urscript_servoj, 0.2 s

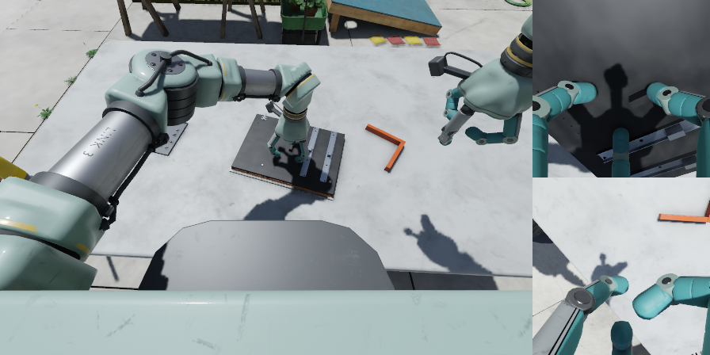R joints 134 65 -126 122 -105 103 -98, 384 -346 1029, 0 0 -100, 43 -90 0, 10, tips 0 0 147, 17 10 108, -17 10 109. L joints 85 -5 -110 62 -110 83 25, 534 -73 798, 0 0 -100, 95 -31 0, 56, tips 0 36 146, 31 -18 146, -31 -18 146. Torso joints 347. Base. Head 0 59. Camera 94 -3 1366, 52 0 -86, 0 -100 0
servoj([2.3410, 1.1407, -2.1999, 2.1221, -1.8392, 1.7966, -1.7099]) # right
rq_move(237) # right
set_thumb([0.000, 0.000, 0.147]) # right
set_index([0.017, 0.010, 0.108]) # right
set_middle([-0.017, 0.010, 0.109]) # right
servoj([1.4787, -0.0825, -1.9195, 1.0854, -1.9149, 1.4491, 0.4410]) # left
rq_move(155) # left
set_thumb([0.000, 0.036, 0.146]) # left
set_index([0.031, -0.018, 0.146]) # left
set_middle([-0.031, -0.018, 0.146]) # left
set_torso([0.347])
set_base([0.000, 0.000, 0.0000])
set_head([-0.0004, 1.0213])

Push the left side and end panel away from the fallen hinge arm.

servoj([2.3416, 1.1410, -2.1998, 2.1230, -1.8395, 1.7969, -1.7092]) # right
rq_move(236) # right
set_middle([-0.016, 0.010, 0.109]) # right
servoj([1.4852, -0.0609, -1.9204, 1.1479, -1.9263, 1.4438, 0.4845]) # left
